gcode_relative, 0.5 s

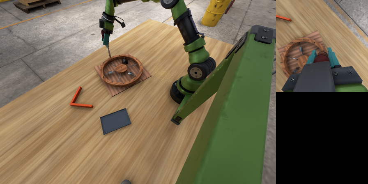R 589 70 174, 23 34 -91, 84 -53 2, 39. Camera 23 444 534, 34 -44 -83, -79 -61 0

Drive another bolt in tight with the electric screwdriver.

G91 G1 X0.4 Y0.3 Z-1.6 A0.0 B0.0 C0.0 S29.5
